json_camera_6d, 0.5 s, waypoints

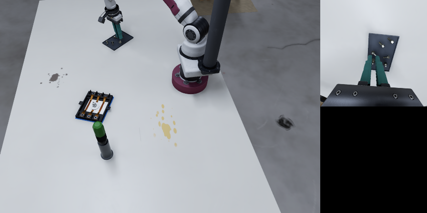R -218 -379 1385, 9 58 81, -76 -49 43, 10. Camera 1661, 1 -62 -78
{"arm": {"position": [-0.218, -0.379, 1.385], "rotation": [-0.646, 0.654, -0.394, -0.758, -0.491, 0.429], "gripper": 0.010}}

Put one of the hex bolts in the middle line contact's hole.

{"arm": {"position": [-0.245, -0.252, 1.250], "rotation": [-0.408, 0.419, -0.811, -0.913, -0.162, 0.376], "gripper": 0.000}}
